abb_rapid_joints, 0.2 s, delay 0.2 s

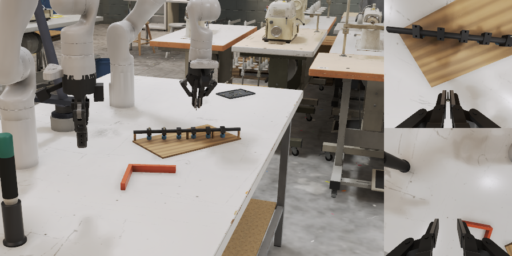R joints 3 14 37 121 -12 48 68, 349 -481 932, 0 -1 -100, -45 89 -1, 34. L joints 2 42 -43 100 34 60 -1, 431 137 866, -8 11 -99, -86 -51 2, 6. Camera 946 -1486 1326, -30 90 -31, 95 32 1
T_ROB_R: MoveAbsJ [2.9,14.5,37.2,121.2,-11.7,47.5,68.2], vmax, fine, tool0;
T_ROB_R: g_MoveTo 34.2;
T_ROB_L: MoveAbsJ [2.1,42.2,-43.4,100.1,34.1,59.9,-0.7], vmax, fine, tool0;
T_ROB_L: g_MoveTo 6.2;

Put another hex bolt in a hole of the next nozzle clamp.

T_ROB_R: MoveAbsJ [2.8,14.5,37.1,121.2,-11.8,47.6,68.3], vmax, fine, tool0;
T_ROB_L: MoveAbsJ [21.0,52.4,-39.6,79.3,32.6,78.8,-3.2], vmax, fine, tool0;
T_ROB_L: g_MoveTo 5.3;
